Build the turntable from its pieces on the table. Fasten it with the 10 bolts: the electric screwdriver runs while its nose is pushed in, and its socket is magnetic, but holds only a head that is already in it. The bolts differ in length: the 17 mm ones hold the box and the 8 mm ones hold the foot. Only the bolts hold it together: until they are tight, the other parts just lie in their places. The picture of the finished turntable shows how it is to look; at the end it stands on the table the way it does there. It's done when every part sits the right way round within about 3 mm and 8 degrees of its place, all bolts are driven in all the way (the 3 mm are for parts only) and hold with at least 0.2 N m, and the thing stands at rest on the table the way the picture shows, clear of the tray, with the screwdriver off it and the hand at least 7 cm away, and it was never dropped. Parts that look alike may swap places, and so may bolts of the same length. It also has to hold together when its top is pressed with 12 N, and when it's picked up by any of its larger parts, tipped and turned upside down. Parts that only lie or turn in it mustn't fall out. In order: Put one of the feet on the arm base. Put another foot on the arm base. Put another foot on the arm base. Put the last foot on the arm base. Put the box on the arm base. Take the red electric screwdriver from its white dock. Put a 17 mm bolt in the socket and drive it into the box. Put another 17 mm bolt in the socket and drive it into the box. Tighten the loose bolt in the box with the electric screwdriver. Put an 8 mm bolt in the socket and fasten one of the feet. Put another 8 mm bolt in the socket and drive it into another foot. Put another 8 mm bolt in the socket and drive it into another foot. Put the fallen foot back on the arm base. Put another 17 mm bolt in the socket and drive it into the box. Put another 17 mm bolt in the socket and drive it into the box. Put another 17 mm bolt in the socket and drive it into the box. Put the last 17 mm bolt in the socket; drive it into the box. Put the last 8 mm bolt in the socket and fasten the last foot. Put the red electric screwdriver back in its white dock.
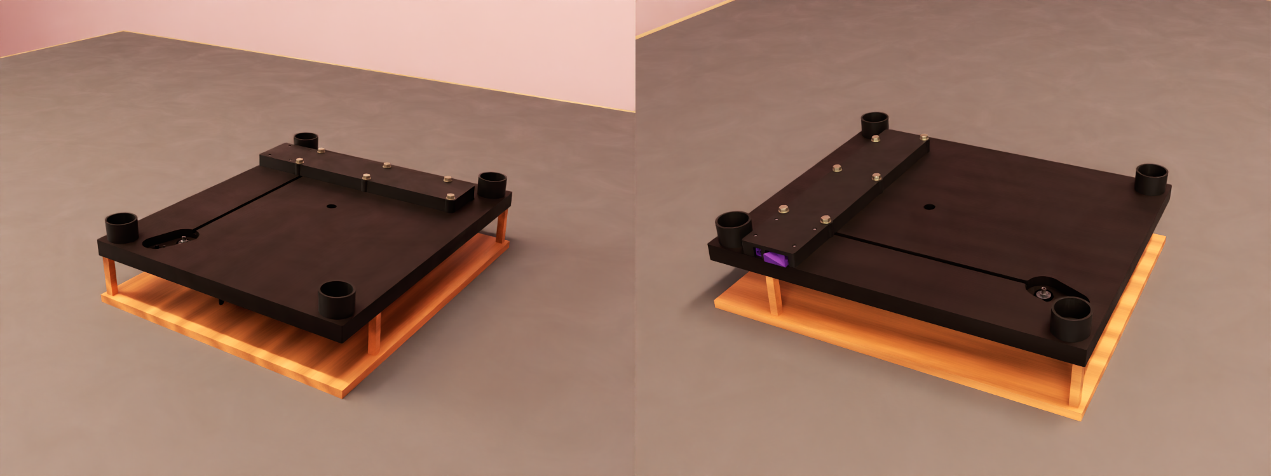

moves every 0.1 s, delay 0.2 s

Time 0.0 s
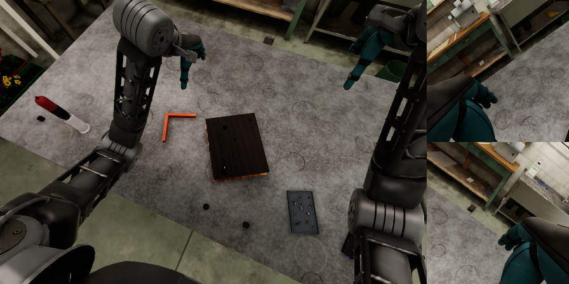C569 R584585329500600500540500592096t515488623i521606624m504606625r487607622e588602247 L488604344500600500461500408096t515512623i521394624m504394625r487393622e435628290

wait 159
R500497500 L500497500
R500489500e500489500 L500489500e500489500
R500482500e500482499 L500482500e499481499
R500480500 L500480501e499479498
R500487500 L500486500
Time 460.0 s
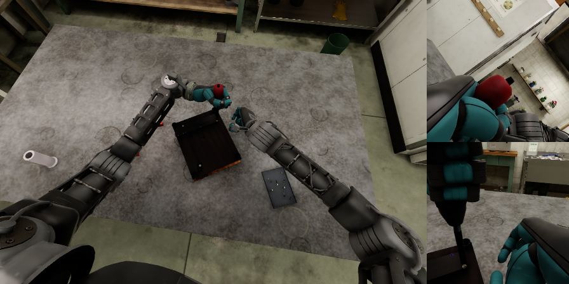C568 R519658337452587514528500596007t518532606i518563607m506543574r490540566e594607236 L512621329550498413413504450000t535438603i520464571m506465570r491468564e422630281

Li502490485
Lr499490490
hold
Lm500491488
hold
hold
hold
hold
Lr499490491
hold
hold
Lm500491488
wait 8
Lm499491488
hold
hold
hold
Lm500491488
hold
hold
hold
hold
L500499500m501491488
R502496500 L500495500
R505491499 L499489500
R509484498 L498477501
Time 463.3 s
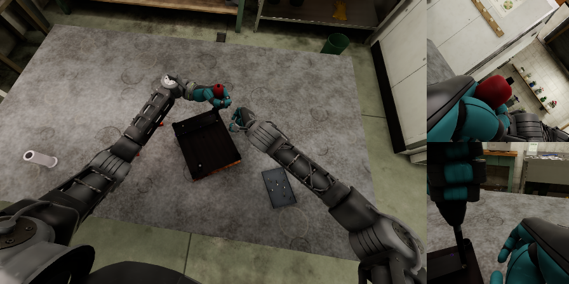C568 R519658337452587514528500596007t518532606i518563607m506543574r490540566e594607236 L512621329549498413413504450000t535438603i520464571m506465570r491469564e422630281

R512479497 L496465501501500499500i501490485
R512472497 L490459498501499498500
R508467498 L484460495501499496500
R503467499e509484503 L475470491501498493500
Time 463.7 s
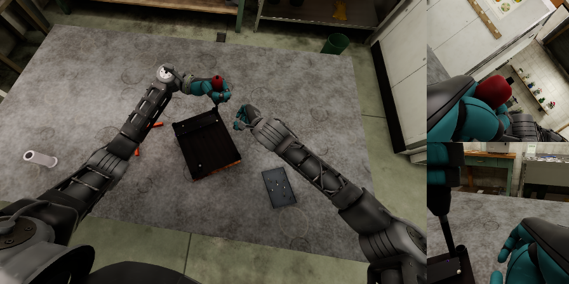C568 R523650336452587514528500596007t518532606i518563607m506543574r490540566e597604235 L510610329550498413413505450000t535438603i520464571m506465570r491469564e421629282

R500473501 L468480489501497491500
R500484501 L463488488501496490500m500491488
L461489487501496489500
L461486487502496489500
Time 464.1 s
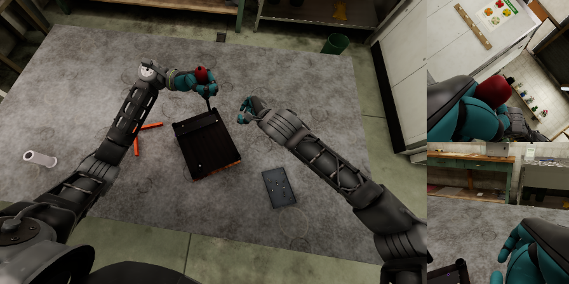C568 R524638335452587514528500596007t518532606i518563607m506543574r490540566e601598236 L499598325553493415417515447000t535438603i519464571m506465570r491469564e414631277

L463481487502497490500i502490485e483504478
L470482490502498492500
L477486492502498494500
L488493496501499496500
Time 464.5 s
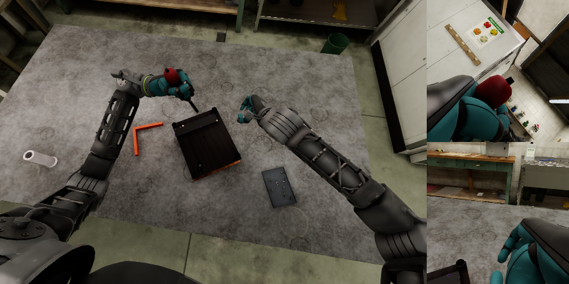C568 R524637335452587514528500596007t518532606i518563607m506543574r490540566e601597236 L483591319556487418423528442000t535438603i520464571m506465570r491469564e406634266

L496498498
L500499500
Lr500489491
hold
